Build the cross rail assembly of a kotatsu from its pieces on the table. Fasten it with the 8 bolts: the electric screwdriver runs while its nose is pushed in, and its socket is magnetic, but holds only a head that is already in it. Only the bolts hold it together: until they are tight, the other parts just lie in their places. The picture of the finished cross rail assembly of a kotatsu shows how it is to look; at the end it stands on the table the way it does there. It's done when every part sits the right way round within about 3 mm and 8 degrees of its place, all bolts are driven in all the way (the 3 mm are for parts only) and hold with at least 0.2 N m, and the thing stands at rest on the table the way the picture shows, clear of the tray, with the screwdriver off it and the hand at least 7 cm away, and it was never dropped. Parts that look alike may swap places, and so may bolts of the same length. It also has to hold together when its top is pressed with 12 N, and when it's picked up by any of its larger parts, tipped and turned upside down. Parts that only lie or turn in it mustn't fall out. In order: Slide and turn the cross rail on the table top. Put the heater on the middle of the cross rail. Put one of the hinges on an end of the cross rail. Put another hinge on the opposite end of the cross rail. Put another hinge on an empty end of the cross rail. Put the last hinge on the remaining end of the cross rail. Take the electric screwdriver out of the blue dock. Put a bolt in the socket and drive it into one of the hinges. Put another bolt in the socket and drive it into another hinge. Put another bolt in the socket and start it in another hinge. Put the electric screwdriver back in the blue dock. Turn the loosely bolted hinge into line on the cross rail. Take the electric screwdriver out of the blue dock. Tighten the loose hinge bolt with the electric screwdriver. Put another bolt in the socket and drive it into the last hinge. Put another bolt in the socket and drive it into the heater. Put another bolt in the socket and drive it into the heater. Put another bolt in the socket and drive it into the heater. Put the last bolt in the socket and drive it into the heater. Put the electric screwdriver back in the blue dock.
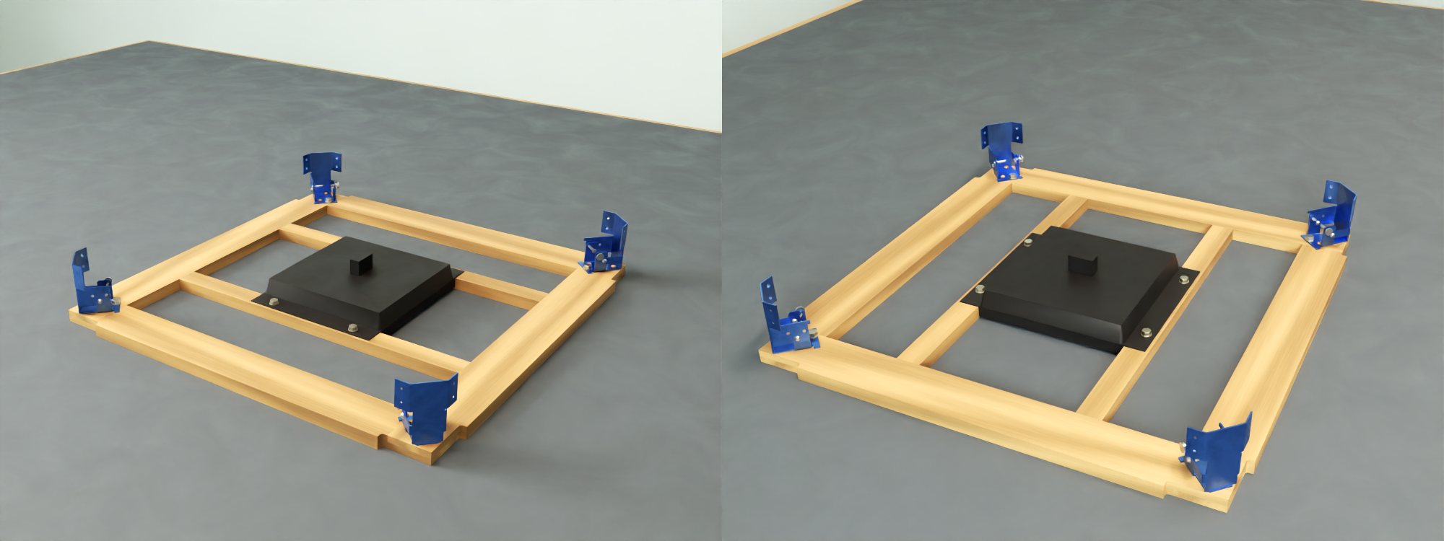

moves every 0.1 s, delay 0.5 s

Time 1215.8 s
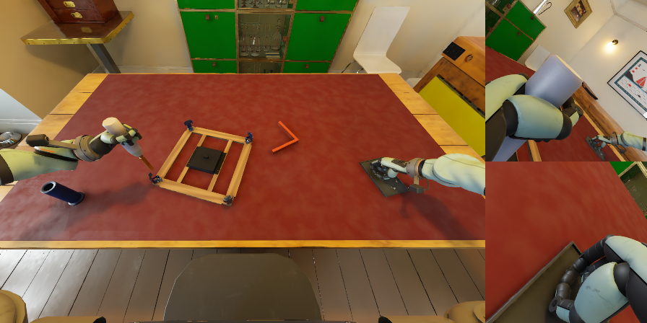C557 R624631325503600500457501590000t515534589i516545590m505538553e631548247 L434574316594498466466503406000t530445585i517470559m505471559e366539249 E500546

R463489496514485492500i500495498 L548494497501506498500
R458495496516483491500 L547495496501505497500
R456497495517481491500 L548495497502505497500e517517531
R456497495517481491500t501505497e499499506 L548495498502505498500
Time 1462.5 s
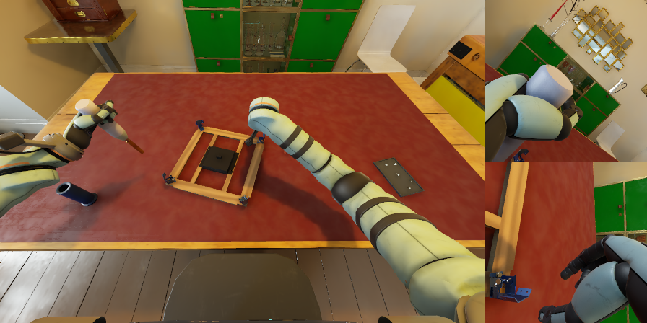C557 R514607361547585525449503586024t513514604i513564605m505536562e565592291 L425562326593498536536504407000t529445585i517468557m505468555e364565220 E500546

hold
hold
Li500494489
hold
Lt499497498
hold
Lm500490495
Li501494489
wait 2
Li502494489
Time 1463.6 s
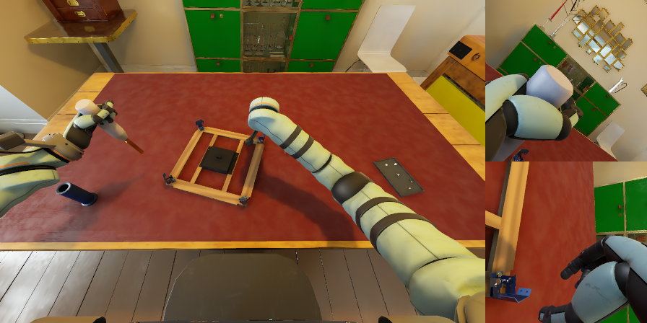C557 R514607361547585525449503586024t513514604i513564605m505536562e565592291 L425562326593498536536504407000t529445585i516468557m505468555e364565220 E500546

hold
hold
hold
hold
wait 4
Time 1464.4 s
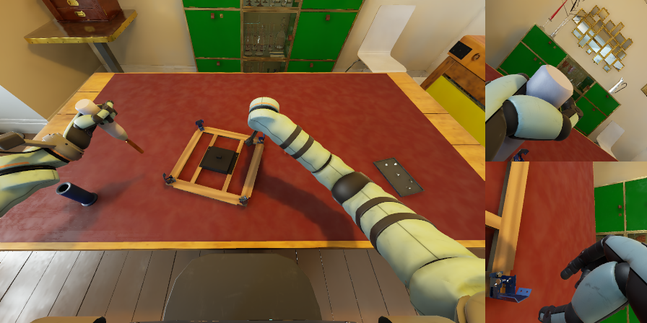C557 R514607361547585525449503586024t513514604i513564605m505536562e565592291 L425562326593498536536504407000t529445585i517468557m504468555e364565220 E500546

hold
hold
hold
hold
hold
hold
Li501494489
hold
Lt499496497
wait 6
Lt499497498
hold
hold
Lm500491494
hold
hold
hold
hold
hold
Lt499497499
hold
hold
Lm501490495
hold
Lt499496497
hold
hold
hold
hold
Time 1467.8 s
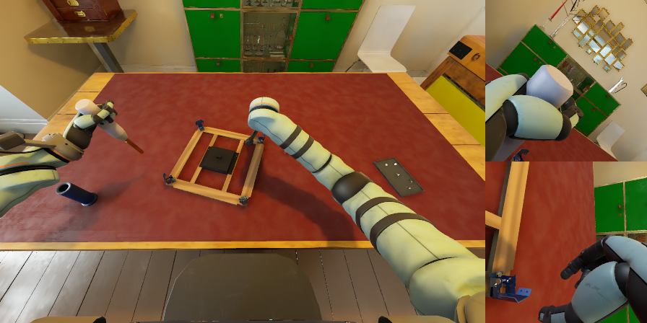C557 R514607361547585525449503586024t513514604i513564605m505536562e565592291 L425562326593498536536504407000t529446586i517468557m505468555e364565220 E500546

hold
hold
Lm500490494
hold
hold
Lt499496497
hold
Lm499490495
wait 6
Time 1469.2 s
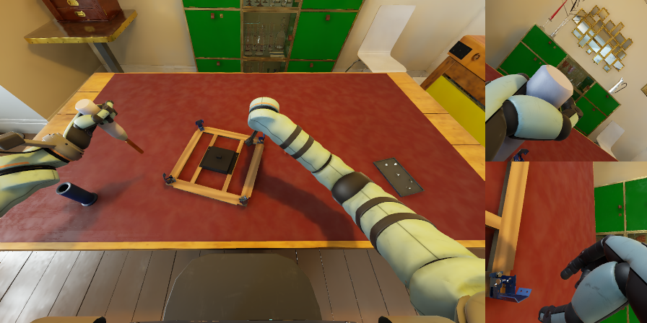C557 R514607361547585525449503586024t513514604i513564605m505536562e565592291 L425562326593498536536504407000t529445585i517468557m504468555e364565220 E500546

Lm501490494
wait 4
Lm500490495
hold
hold
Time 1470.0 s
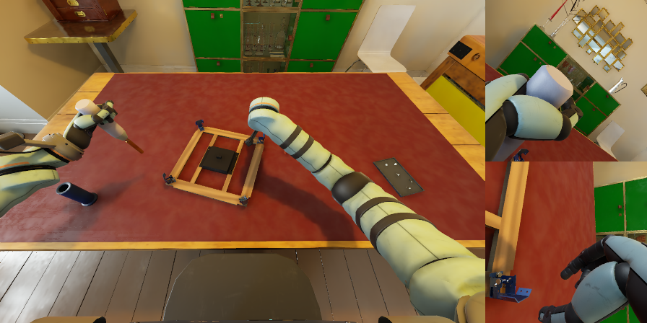C557 R514607361547585525449503586024t513514604i513564605m505536562e565592291 L425562326593498536536504407000t529445585i517468557m505468555e364565220 E500546

hold
hold
Lt500496498
hold
hold
hold
hold
hold
Lt499496497
hold
hold
hold
hold
Lt498497498
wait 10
Lt499497497
hold
hold
Lt500497498
hold
hold
hold
hold
Lt499497499
hold
hold
hold
hold
hold
Lt499496498
Li500494489
hold
hold
hold
Lt499496497
Li501494488m499491494
hold
Li502494489
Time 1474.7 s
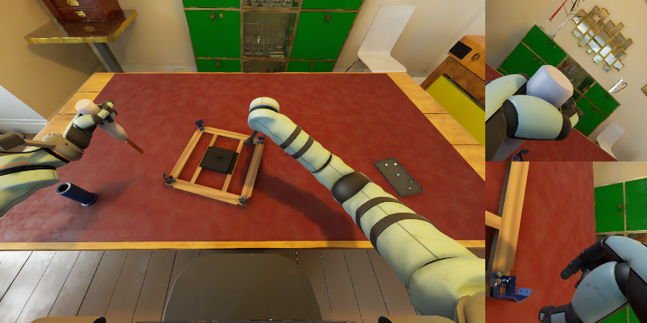C557 R514607361547585525449503586024t513514604i513564605m505536562e565592291 L425562326593498536536504407000t529445586i516468557m505468555e364565220 E500546

hold
hold
Lm501490494
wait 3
Lm500490495
hold
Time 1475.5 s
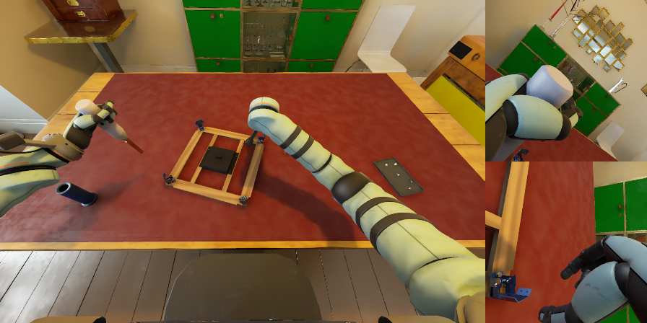C557 R514607361547585525449503586024t513514604i513564605m505536562e565592291 L425562326593498536536504407000t529445586i517468557m504468555e364565220 E500546

Lt499497497
hold
hold
hold
hold
Lt500497498
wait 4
Lt499497499m501490495
hold
hold
hold
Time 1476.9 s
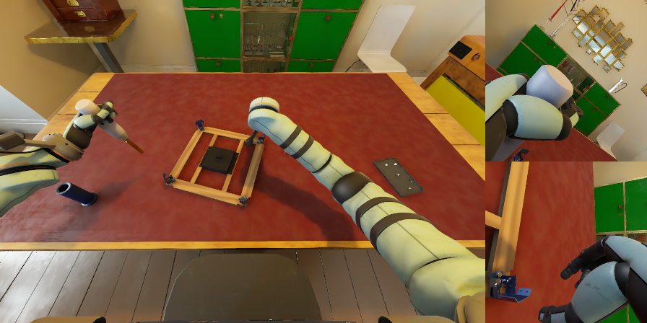C557 R514607361547585525449503586024t513514604i513564605m505536562e565592291 L425562326593498536536504407000t529445585i517468557m505468555e364565220 E500546

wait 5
Lt498496498
Li501494489
Lm500490494
hold
hold
hold
hold
Lt499496497m499490495
hold
hold
hold
hold
Lm501490495
hold
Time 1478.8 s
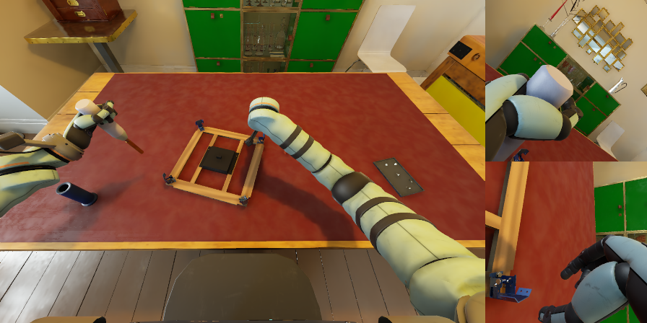C557 R514607361547585525449503586024t513514604i513564605m505536562e565592291 L425562326593498536536504407000t529445586i517468557m504468555e364565220 E500546

hold
hold
hold
Lt499497497
hold
hold
hold
hold
Lm500490494
Lt500497498
hold
Lt500497499
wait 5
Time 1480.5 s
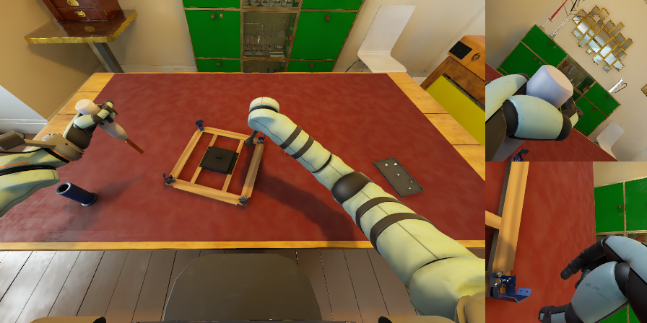C557 R514607361547585525449503586024t513514604i513564605m505536562e565592291 L425562326593498536536504407000t529445586i517468557m504468555e364565220 E500546

hold
Lm500490495
hold
hold
hold
hold
hold
hold
hold
Li501494490
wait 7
Lm501490494
hold
hold
hold
Li501494489
hold
hold
Lm500490495
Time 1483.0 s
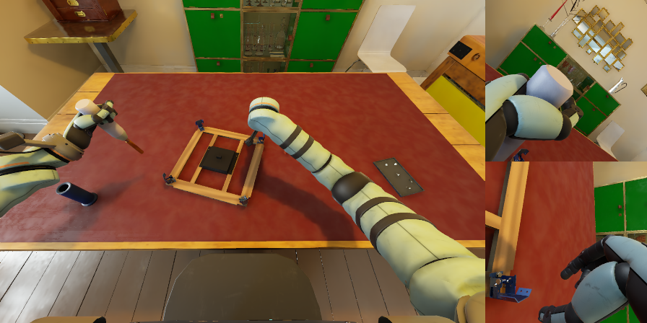C557 R514607361547585525449503586024t513514604i513564605m505536562e565592291 L425562326593498536536504407000t529445586i517468557m505468555e364565220 E500546

hold
hold
hold
Lt499497498
hold
Lm499490495
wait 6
Lm501490494
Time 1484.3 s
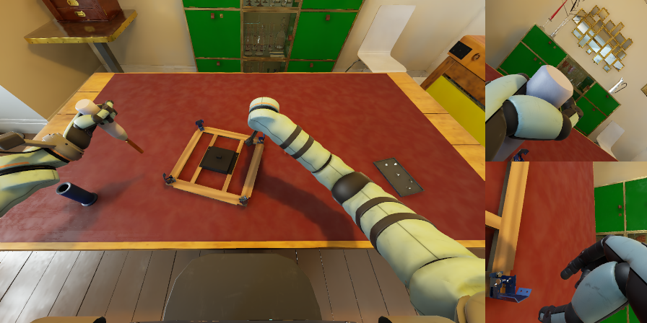C557 R514607361547585525449503586024t513514604i513564605m505536562e565592291 L425562326593498536536504407000t529445586i517468557m504468555e364565220 E500546

hold
hold
hold
hold
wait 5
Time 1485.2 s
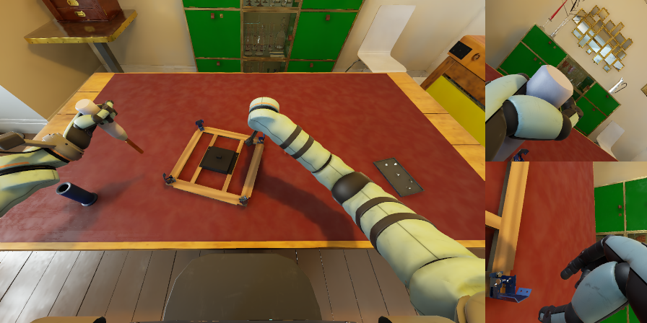C557 R514607361547585525449503586024t513514604i513564605m505536562e565592291 L425562326593498536536504407000t529445586i517468557m505468555e364565220 E500546

hold
Li502494489
hold
hold
hold
Li501494489m499490494
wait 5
Lm501490495
hold
hold
hold
hold
Li501494489
hold
hold
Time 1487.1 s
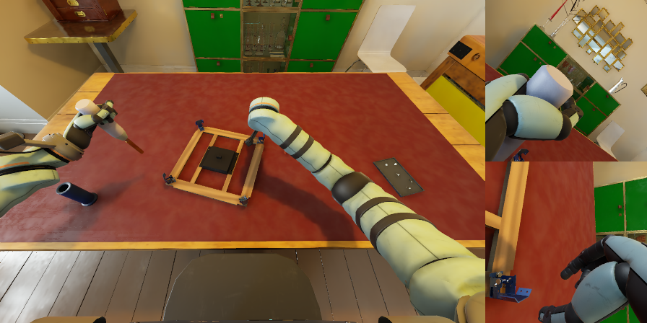C557 R514607361547585525449503586024t513514604i513564605m505536562e565592291 L425562326593498536536504407000t529445585i517468557m505468555e364565220 E500546

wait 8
Lt498497498
hold
hold
hold
hold
Lt499497498
hold
hold
hold
hold
hold
hold
Lt500497498
hold
hold
hold
hold
hold
hold
Lm499491494
hold
hold
hold
hold
Lm501490494
hold
hold
hold
hold
hold
Lm500490495
hold
hold
hold
hold
hold
hold
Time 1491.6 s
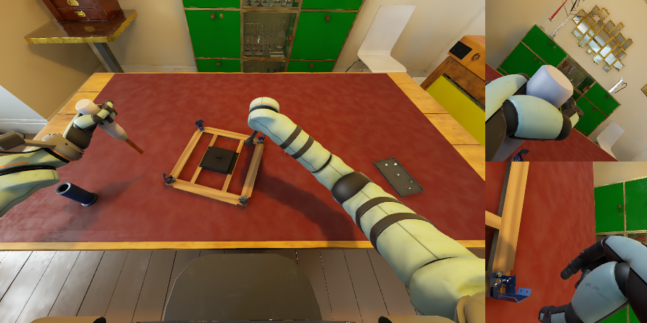C557 R514607361547585525449503586024t513514604i513564605m505536562e565592291 L425562326593498536536504407000t529445585i517468557m504468555e364565220 E500546

hold
hold
hold
Li500494488
hold
hold
hold
Li501494489m501490494
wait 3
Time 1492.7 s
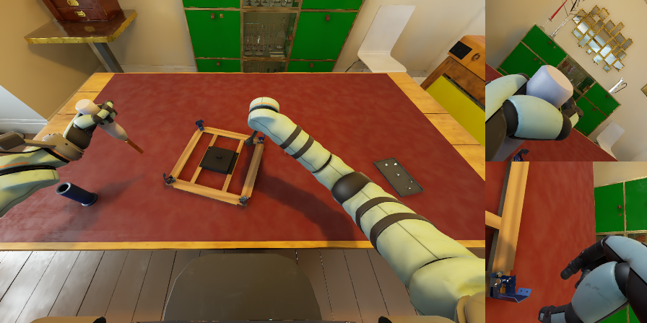C557 R514607361547585525449503586024t513514604i513564605m505536562e565592291 L425562326593498536536504407000t529445585i516468557m504468555e364565220 E500546

hold
Li502494489
Lm500490495
Lt499497498
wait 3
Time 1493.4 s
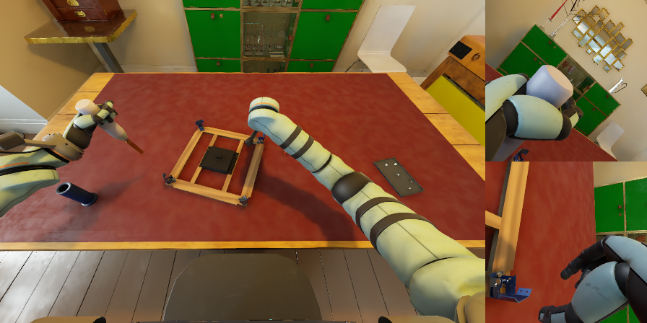C557 R514607361547585525449503586024t513514604i513564605m505536562e565592291 L425562326593498536536504407000t529445585i517468557m505468555e364565220 E500546

Li501494489
hold
Rt500498500i500503500m500500502
Rt500492501i501510501m499503515
Rt500483501i503516501m499514533
Rt500479499i504520499m498541540
Rt500483498i503513499m499550529
Ri503509498
Rm500521501
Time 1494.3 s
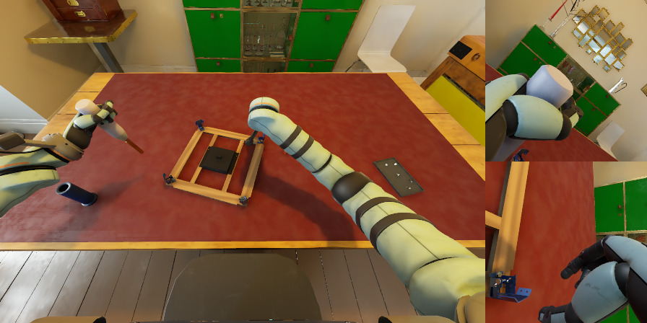C557 R514607361547585525449503586027t512512605i513567606m505536566e565592291 L425562326593498536536504407000t529445585i517468557m505468555e364565220 E500546

Rm500508499
Ri500502499
hold
hold
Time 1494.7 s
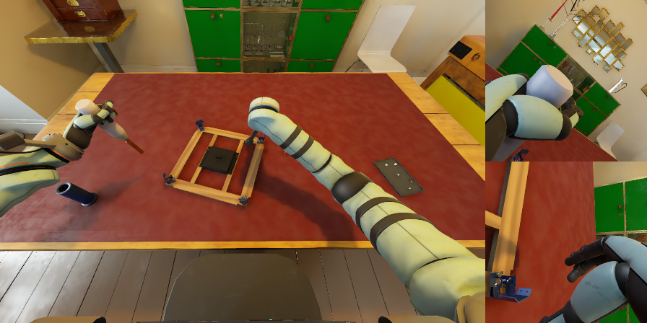C557 R514607361547585525449503586080t512491604i517587605m503582606e565592291 L425562326593498536536504407000t529445585i517468557m505468555e364565220 E500546

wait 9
Li500494489
hold
hold
Li501494489m500490495
hold
R501497498t500503501i500498500m500496500
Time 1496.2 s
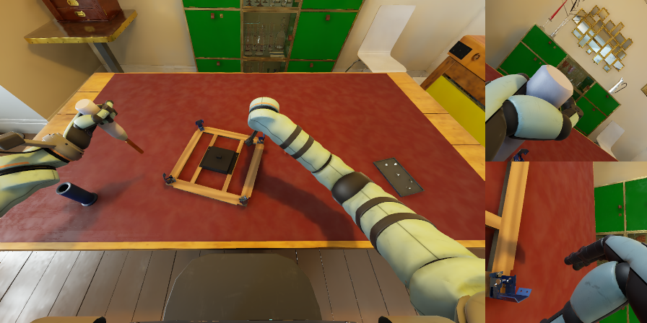C557 R514607361547585525449503586081t512490603i518585605m503590605e565592291 L425562326593498536536504407000t529445585i517468557m505468555e364565220 E500546

R502492498t500508501i500493500m500491500
R502487499500498500500t500511501i500491500m500488500
R502483498499492501500t500512500m500488500
R503482497498486501500t500511500i500493499m500488500
R505487497498481501500t500511500i500491500m500488500e522489503
R505492497497477501500t500513500i500490500m500488500 Li502494489
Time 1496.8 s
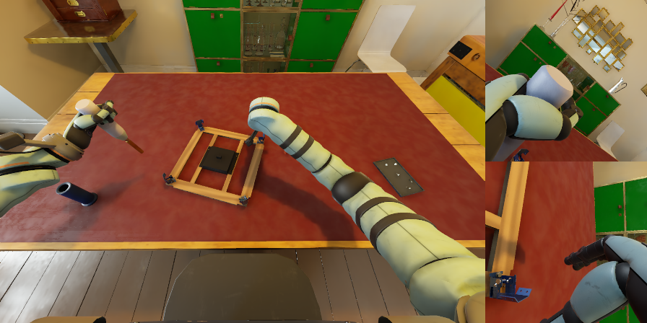C557 R514607361547585525449503586081t512491604i517583606m503588605e565592291 L425562326593498536536504407000t529445585i516468557m504468555e364565220 E500546

R505493497496475501500t500512500i500489500m500488500
R505493497496475502500t500511500i500489500m500488500
R505494497496476502500t500509500i500494500m500495500
R505494498497476502500t500503500i500493500m500495500
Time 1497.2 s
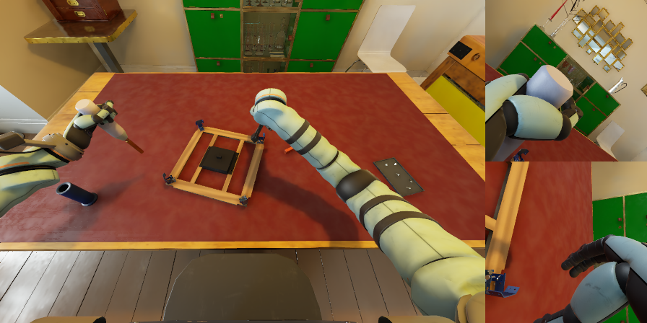C557 R515600361542586531436504577056t512505605i517573606m503573605e571589292 L425562326593498536536504407000t529445585i516468557m504468555e364565220 E500546

R505494498497475501500t500504500
R505493498496475501500t501503499i500495499m500497499
R506493498496475502500t500502500i500499500m500499500
R505494498496475502500
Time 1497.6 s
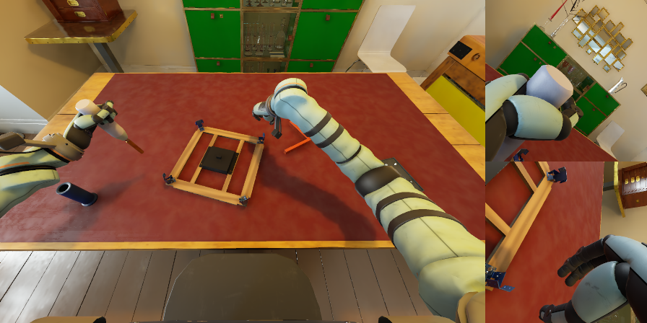C557 R517598360527588539412506548029t512518605i517560606m503559606e580585292 L424562326593498536536504407000t529445585i517468557m505468555e364565220 E500546

R505494499497476501500i500501500 Lm500490494
R505494499497476501500e490491509
R505493498496476501500
R504497497496477501500
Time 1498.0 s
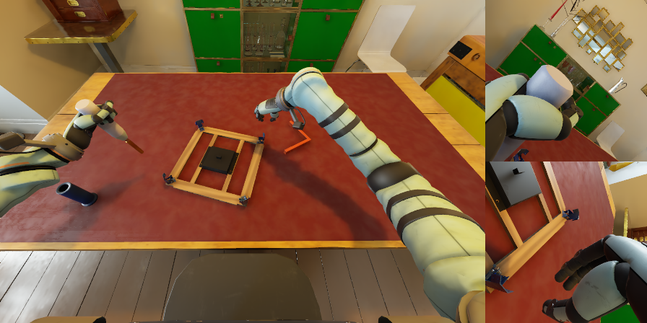C557 R519596360510590542401506511020t513523604i517555605m503555605e583581293 L424562326593498536536504407000t529445585i517468557m505468555e364565220 E500546

R504506498497480501500 Li501494490
R504516499498486500500
R502523500
R501525502500499500500
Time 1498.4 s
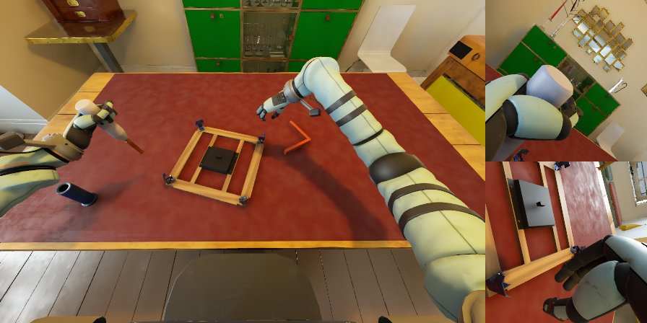C557 R521594361493592537404504473020t513523605i517555605m503556605e580576297 L424561326593498536536504407000t529445585i517468557m504468555e364565220 E500546

R499519502
R498511501
Lm500490495
hold
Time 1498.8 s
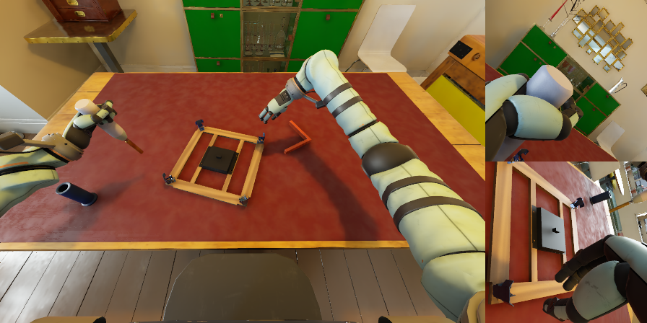C557 R522600361483594530414502449020t513523605i517556605m503556605e575575298 L424561326593498536536504407000t529445585i517468557m504468555e364564220 E500546

hold
hold
R501499499
hold
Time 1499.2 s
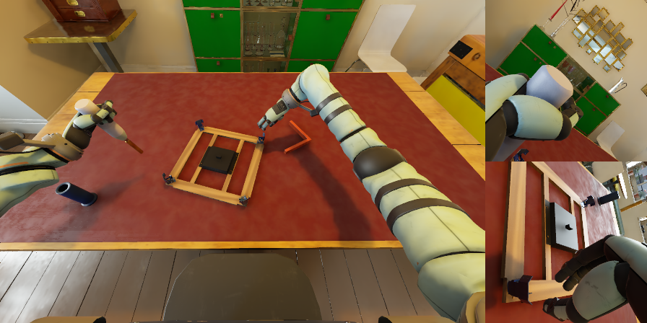C557 R521606362483594530414501448020t513523605i517556605m503556605e573577298 L424561326593498536536504407000t529445585i517468557m504468555e364564220 E500546

hold
hold
hold
Lm501490494
hold
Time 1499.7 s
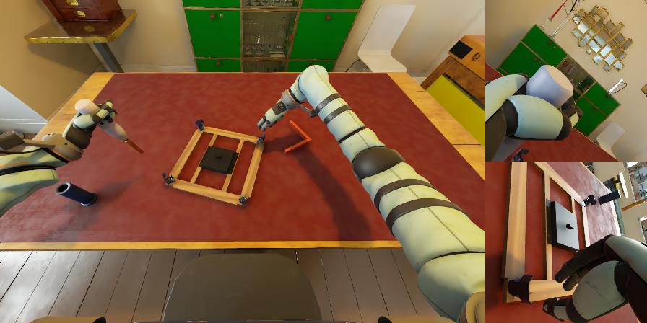C557 R521607362483594531414501449020t513523605i517556605m503556605e573577298 L424561326593498536536504407000t529445585i517468557m504468555e364564220 E500546

hold
hold
hold
hold
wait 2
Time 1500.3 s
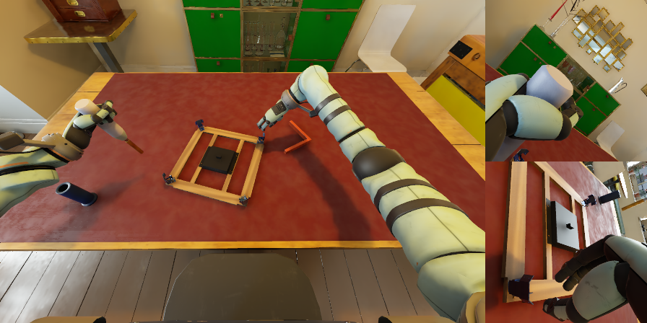C557 R521607362483594531414501449020t513523605i517556605m503556605e573577298 L424561326593498536536504407000t530445586i516468557m505468555e364564220 E500546

hold
hold
Lm500490495
hold
Lt500496498
Li500494489
hold
hold
Lt499497498i501494489
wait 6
Lm499490494
hold
Li502494489
hold
Lt499497498
Lm501490494
hold
hold
Li501494489
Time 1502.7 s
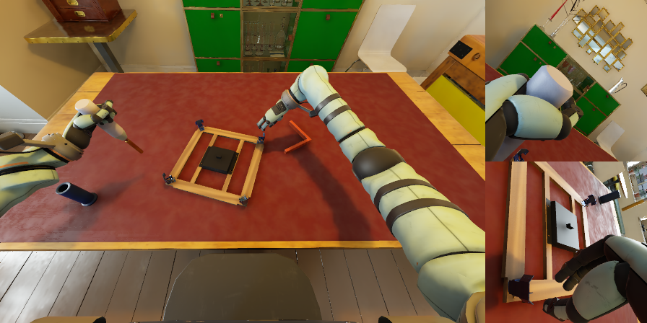C557 R521607362483594531414501449020t513523605i517556605m503556605e573577298 L424561326593498536536504407000t529445586i517468557m504468555e364564220 E500546

hold
hold
hold
hold
Lm500490495
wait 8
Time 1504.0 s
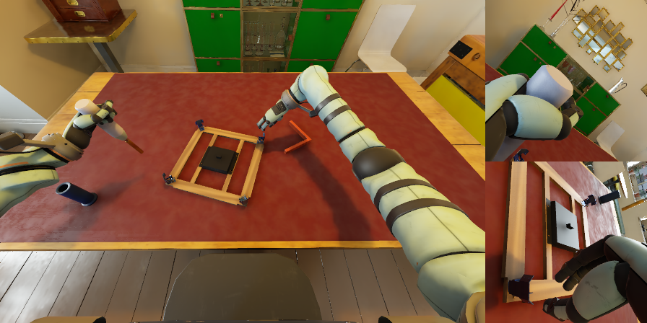C557 R521607362483594531414501449020t513523605i517556605m503556605e573577298 L424561326593498536536504407000t529445586i517468557m504468555e364564220 E500546

Lt498498498
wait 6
Lt499497499
hold
hold
Lt500497498
hold
hold
hold
R501495498
R502489497 Lm501491494
R503481497
R503472496
R503471495
R502478496
R501487498
R501494499
